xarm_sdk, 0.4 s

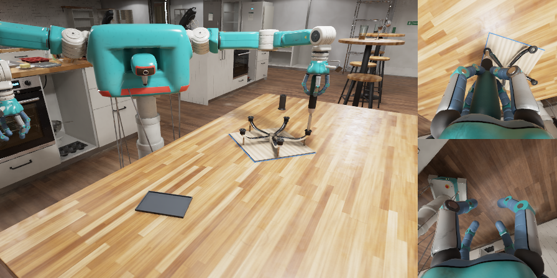R 346 -466 149, -1 0 -100, -63 -78 1, 50, tips 0 -31 123, 32 0 123, 0 32 123, -32 0 123. L 453 644 244, 4 1 -100, 88 -48 3, 23, tips 0 15 122, 14 0 122, 0 -21 122, -21 0 122. Base. Camera 1349 -52 512, -88 25 -41, 27 96 0
right.set_servo_cartesian([345.9, -466.0, 149.4, 179.6, 0.2, -38.9])
right.set_gripper_position(336)
right.move_thumb(0.0, -31.5, 123.2)
right.move_index(31.8, 0.0, 123.3)
right.move_middle(0.0, 31.8, 123.1)
right.move_ring(-31.8, 0.0, 123.2)
left.set_servo_cartesian([453.1, 644.1, 243.7, 178.4, -1.3, 61.2])
left.set_gripper_position(156)
left.move_thumb(0.0, 15.1, 122.2)
left.move_index(14.3, 0.0, 121.5)
left.move_middle(0.0, -21.4, 122.0)
left.move_ring(-21.1, 0.0, 121.9)
base.move(0.0, 0.0, 0.0)

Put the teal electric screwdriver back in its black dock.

right.set_servo_cartesian([345.9, -466.0, 149.2, 179.6, 0.2, -38.9])
right.set_gripper_position(337)
right.move_thumb(0.0, -31.3, 123.2)
right.move_index(31.2, 0.0, 123.2)
right.move_middle(0.0, 31.4, 123.0)
right.move_ring(-31.2, 0.0, 123.1)
left.set_servo_cartesian([453.2, 643.9, 249.3, 178.4, -1.3, 61.2])
left.set_gripper_position(55)
left.move_thumb(0.0, 0.5, 114.1)
left.move_index(-8.8, -9.0, 106.4)
left.move_middle(-1.0, 10.6, 101.0)
left.move_ring(8.8, -9.0, 102.9)
